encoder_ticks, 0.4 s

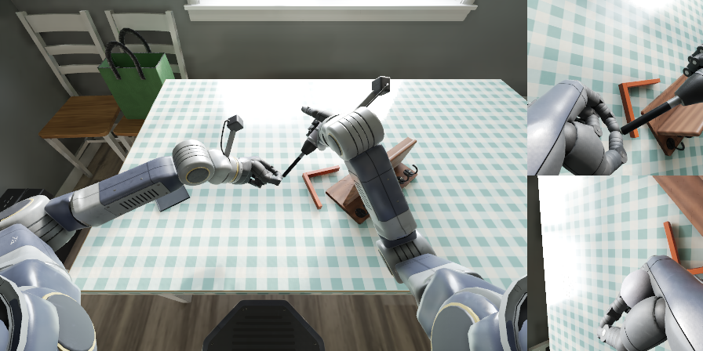R joints 24 41 -46 113 9 -94 159, 576 -123 234, 84 49 -21, 18 -62 -77, 0, tips 15 21 124, 21 27 114, 6 39 74, -10 38 74, -22 37 72. L joints 43 64 -91 109 64 -49 104, 436 -48 140, -22 -88 -43, -85 -5 53, 0, tips 18 -39 106, 19 -52 108, 6 -44 66, -10 -42 59, -21 -40 54. Torso joints 504. Base. Head 0 53. Camera 108 0 597, 60 0 -80, 0 -100 0
2321,2519,1530,3334,2146,981,3852,0,15,21,124,21,27,114,6,39,74,-10,38,74,-22,37,72,2540,2772,1014,3287,2771,1491,3231,0,18,-39,106,19,-52,108,6,-44,66,-10,-42,59,-21,-40,54,504,0,0,2048,2048,2651

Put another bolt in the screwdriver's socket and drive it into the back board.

2334,2502,1532,3345,2156,1006,3836,0,24,48,116,24,13,101,7,40,70,-10,40,66,-21,39,60,2540,2772,1014,3288,2771,1491,3232,0,18,-42,105,20,-49,107,6,-44,66,-10,-42,59,-21,-40,54,504,0,0,2048,2048,2651
